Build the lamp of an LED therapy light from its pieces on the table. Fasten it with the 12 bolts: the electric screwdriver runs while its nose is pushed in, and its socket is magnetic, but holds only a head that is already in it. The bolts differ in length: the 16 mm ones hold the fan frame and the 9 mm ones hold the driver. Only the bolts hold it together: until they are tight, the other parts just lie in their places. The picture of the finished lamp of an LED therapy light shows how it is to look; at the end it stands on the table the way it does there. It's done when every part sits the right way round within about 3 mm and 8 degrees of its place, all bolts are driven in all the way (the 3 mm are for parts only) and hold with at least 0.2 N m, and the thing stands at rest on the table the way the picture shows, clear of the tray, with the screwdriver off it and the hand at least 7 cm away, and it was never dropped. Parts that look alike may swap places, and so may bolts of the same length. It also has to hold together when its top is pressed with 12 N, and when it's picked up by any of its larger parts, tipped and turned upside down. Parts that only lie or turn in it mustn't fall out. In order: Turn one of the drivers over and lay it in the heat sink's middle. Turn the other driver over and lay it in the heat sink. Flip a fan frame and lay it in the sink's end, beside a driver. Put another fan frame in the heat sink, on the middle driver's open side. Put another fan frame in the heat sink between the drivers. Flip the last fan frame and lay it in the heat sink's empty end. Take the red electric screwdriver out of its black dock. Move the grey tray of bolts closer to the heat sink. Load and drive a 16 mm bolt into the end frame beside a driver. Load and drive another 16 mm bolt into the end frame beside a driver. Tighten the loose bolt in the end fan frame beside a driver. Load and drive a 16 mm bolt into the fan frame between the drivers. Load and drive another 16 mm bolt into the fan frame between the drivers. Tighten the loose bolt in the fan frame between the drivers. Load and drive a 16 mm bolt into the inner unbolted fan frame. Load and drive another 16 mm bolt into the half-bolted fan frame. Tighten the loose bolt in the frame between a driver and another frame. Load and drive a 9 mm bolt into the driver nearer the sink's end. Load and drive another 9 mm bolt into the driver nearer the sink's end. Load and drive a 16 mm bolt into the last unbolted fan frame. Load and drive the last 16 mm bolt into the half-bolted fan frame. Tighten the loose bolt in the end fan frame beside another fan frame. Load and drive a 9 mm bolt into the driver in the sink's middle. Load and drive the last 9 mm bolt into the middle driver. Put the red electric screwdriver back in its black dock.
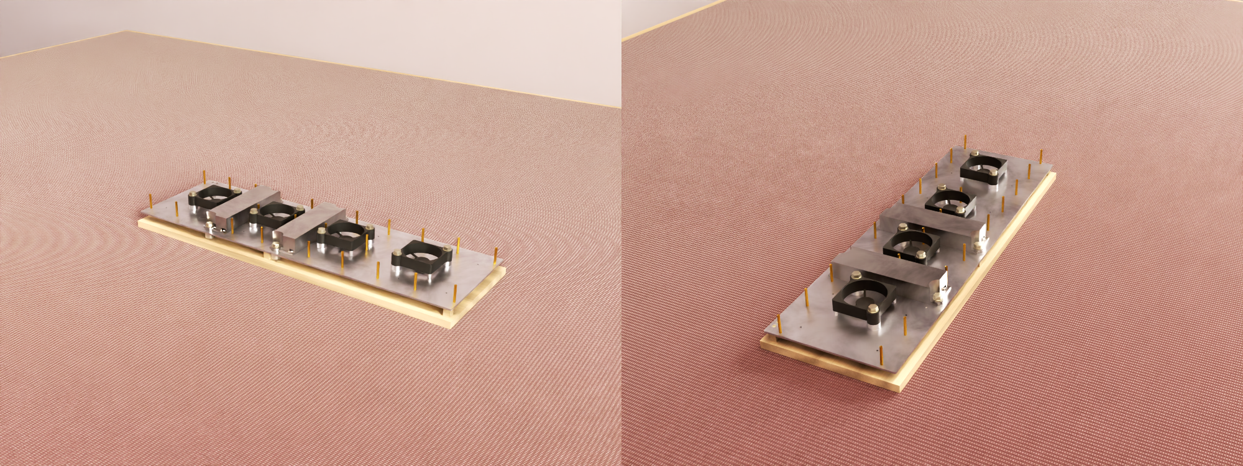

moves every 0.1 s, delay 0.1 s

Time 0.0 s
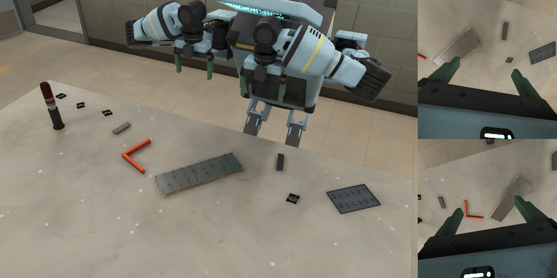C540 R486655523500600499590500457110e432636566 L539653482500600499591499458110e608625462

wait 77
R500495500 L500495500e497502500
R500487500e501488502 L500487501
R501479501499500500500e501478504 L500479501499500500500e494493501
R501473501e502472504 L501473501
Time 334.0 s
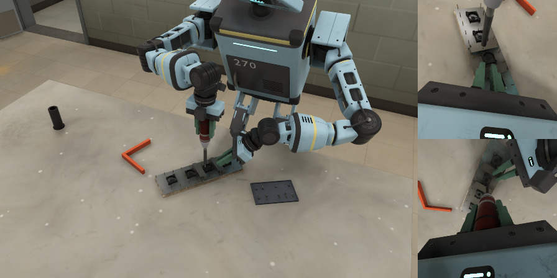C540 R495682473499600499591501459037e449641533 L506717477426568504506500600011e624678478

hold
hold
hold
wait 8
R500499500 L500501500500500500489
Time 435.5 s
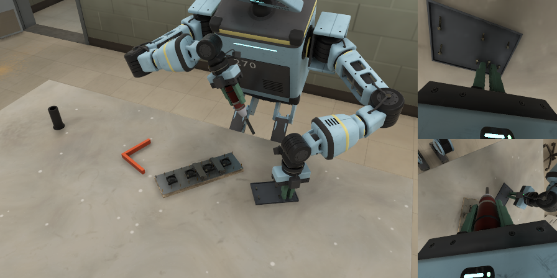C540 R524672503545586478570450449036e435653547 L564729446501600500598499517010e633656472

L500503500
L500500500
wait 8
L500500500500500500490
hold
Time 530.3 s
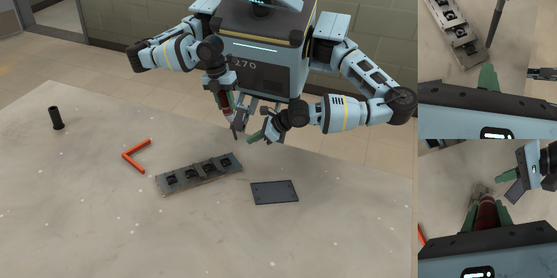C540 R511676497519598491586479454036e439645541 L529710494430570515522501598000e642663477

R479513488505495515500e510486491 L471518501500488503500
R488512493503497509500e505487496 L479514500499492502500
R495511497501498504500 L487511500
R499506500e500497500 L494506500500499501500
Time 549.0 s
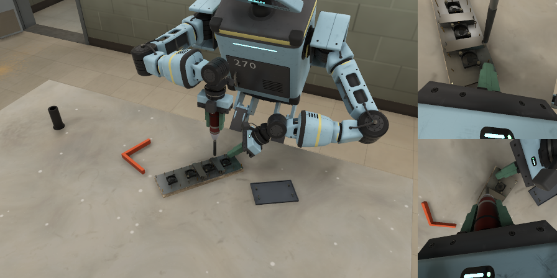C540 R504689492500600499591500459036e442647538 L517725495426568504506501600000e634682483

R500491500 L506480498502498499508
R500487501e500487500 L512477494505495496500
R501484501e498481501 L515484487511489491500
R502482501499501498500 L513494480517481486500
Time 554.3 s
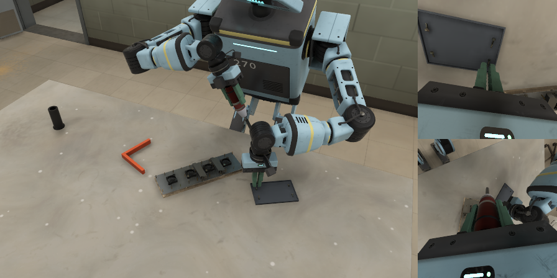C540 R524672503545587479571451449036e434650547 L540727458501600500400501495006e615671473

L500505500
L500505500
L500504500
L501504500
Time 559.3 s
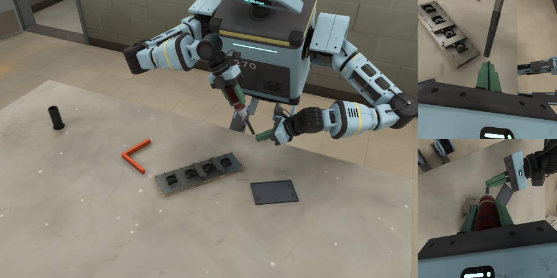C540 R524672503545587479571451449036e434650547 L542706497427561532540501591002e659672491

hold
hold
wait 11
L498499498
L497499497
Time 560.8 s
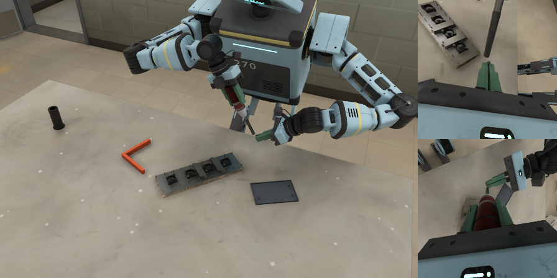C540 R524672503545587479571451449036e434650547 L542706497428561532540500591002e658672491

L497498497
L497498497
L497496499
L498496500
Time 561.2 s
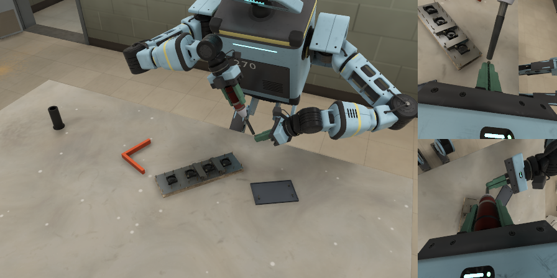C540 R524672503545587479571451449036e434650547 L541705496428561532540500591002e657672490

L498496501
L498496501
L498495501
L498495502
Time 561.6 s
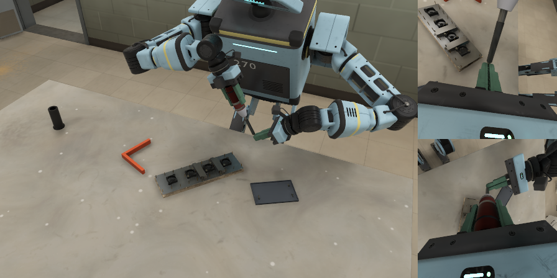C540 R524672503545587479571451449036e434650547 L540704496428562532540500591002e656672489

L497494502
L497494502
L497495501
L497495501
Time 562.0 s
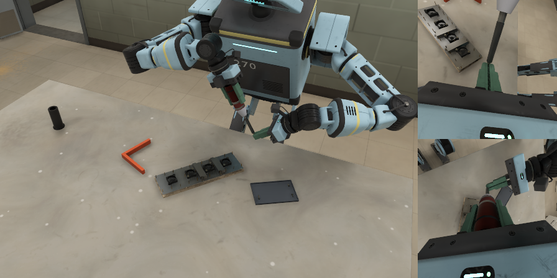C540 R524671503545587479571451449036e433650547 L540703496428562531540500592002e656672489

hold
hold
hold
L499498501
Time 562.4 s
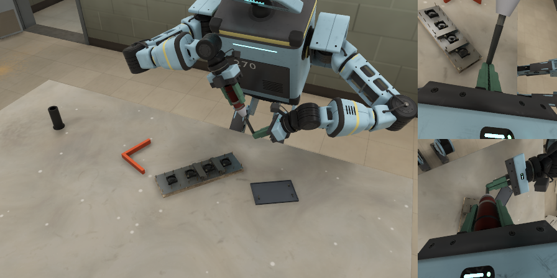C540 R524671503545587479571451449036e433650547 L539702496428562532540500591002e655672488

L500499501
L501501500
L501502500
L501502499
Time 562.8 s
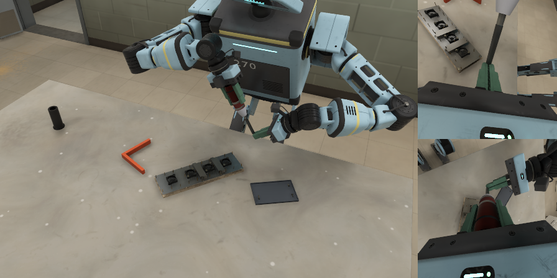C540 R524672503545587479571451449036e433650547 L540703496428561532540500591002e656672489

hold
hold
L501500500
hold
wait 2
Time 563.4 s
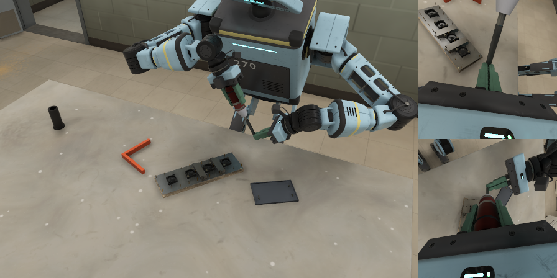C540 R524672503546587479570451449036e434650547 L540703496428561532540500591002e656672489

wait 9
L500501500500500500514
L500501500500500500509
hold
hold
hold
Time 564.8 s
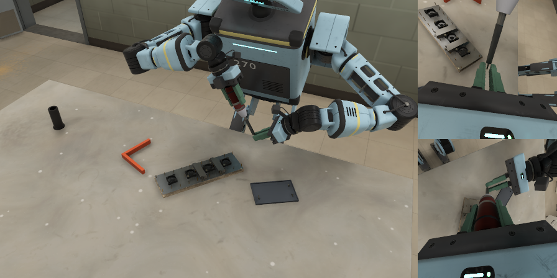C540 R524672503545587479571451449036e434650547 L540703496428561532540500591011e656672489

hold
R498498499 L501499499
R493496497500500501500 L505497494500499500500
R485496492501499503500 L500498489500498499500
R475500483501498506500 L482504485500496498500
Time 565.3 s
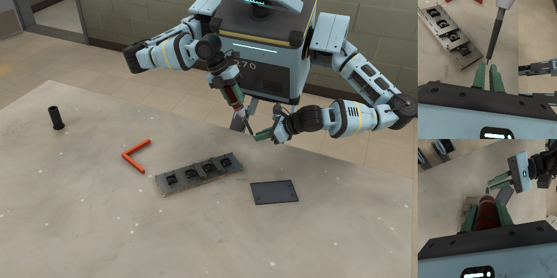C540 R521671502543588480572453449036e433649547 L541703494427562531539500592011e657671489

R467504475502497508500 L463508481500495498500e465512483
R462506471503497509500 L455509479499494498500
R461505470502497510500 L454509478499493498500
R461505470502497510500 L455510478499493498500
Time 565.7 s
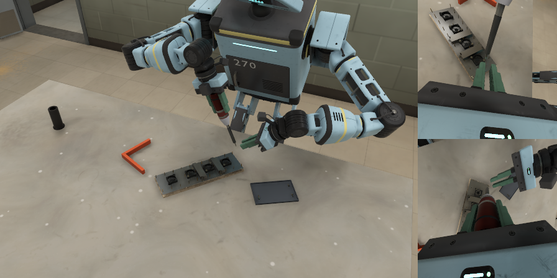C540 R505674490532594486580465451036e433646547 L523707485427564524531499595011e640677482

R461504470502497510500 L454509477499493498500
R461505470503497510500 L454510477499493498500
R461506470503497510500 L454510477499493499500
R460505470503497510500 L454510477499492499500
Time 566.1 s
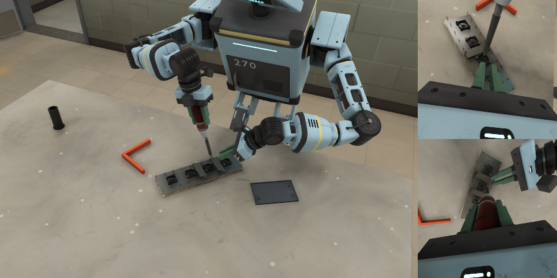C540 R488677477519598492586480453036e436643543 L503711475427566517522500598011e619681478

R460505471503497510500 L454509476500492499500
R461505472502496509500 L454509475499493499500
R463506473502497509500 L457509476499493499500
R468505476503497508500 L462508481499493500500
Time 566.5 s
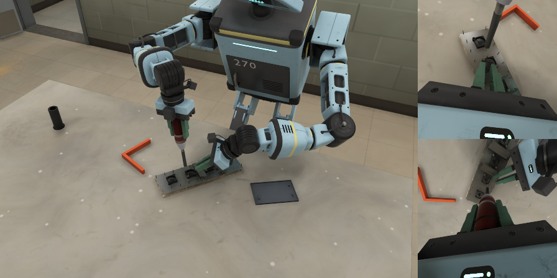C540 R471680465505600497590494457036e443639538 L483715465427568509512499599011e599681478

R476504481502498506500 L470507486499495500500
R486505489500499504500 L480508493
R493506495500499503500 L488507497
L495504499
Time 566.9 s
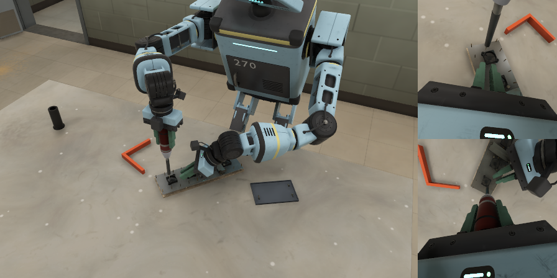C540 R464682460499600500591501459036e448638534 L473718461427568506508500600011e588681481

R500500499 L499501499500499500500
hold
hold
hold
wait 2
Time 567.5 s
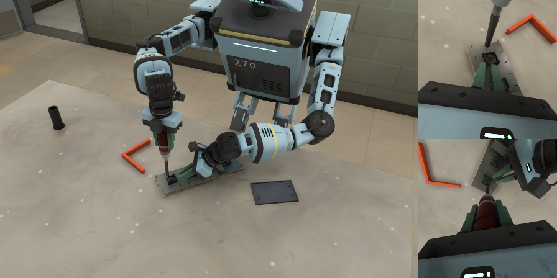C540 R463683459499600500591501459036e448638534 L473719461427568505507500600011e588681481

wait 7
R501500500 L501502501500500500489
R503503498 L501506501
R504504497 L500509500499500500500
R502503499 L500509501
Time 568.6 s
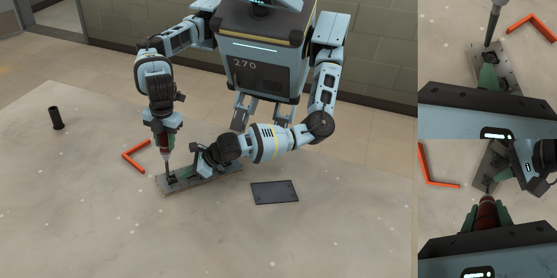C540 R464684459499600500591501459036e449639533 L473720461427568505507500600000e588682481

R500502500 L500509501
R500502501 L500508501
R501501500 L500506501
R500501500
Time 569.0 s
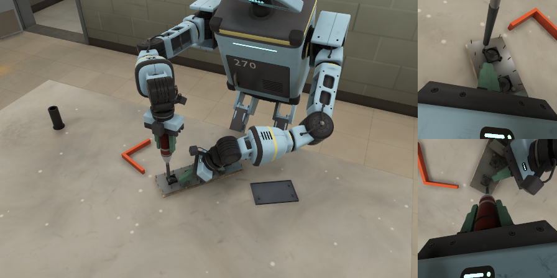C540 R465685459499600500591501459036e449640533 L473724461427568504507501600000e588683482

R500500500 L500501500
hold
hold
hold
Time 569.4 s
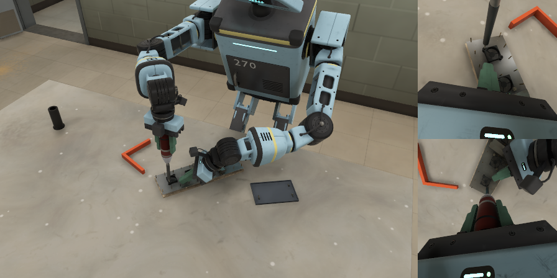C540 R465686459499600500591501459036e449640533 L473725461427568504507501600000e587684482

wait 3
L500501500
L500503500
L500504500
L500505501
L501505501500500500500
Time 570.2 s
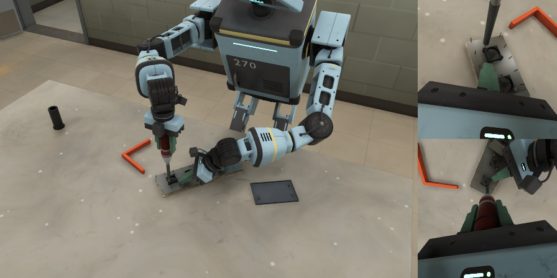C540 R465686459499600500591501459036e449640533 L473725461426567504507501600000e587684482

hold
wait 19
R500500500
R500502500
R499504500
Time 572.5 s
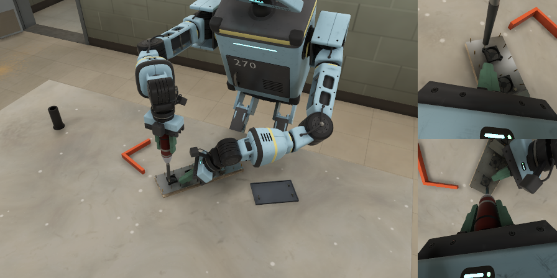C540 R465686459499600500591501459036e449640533 L473725461426567504507501600000e588684482

R499504500
R500503500
R500502500
hold
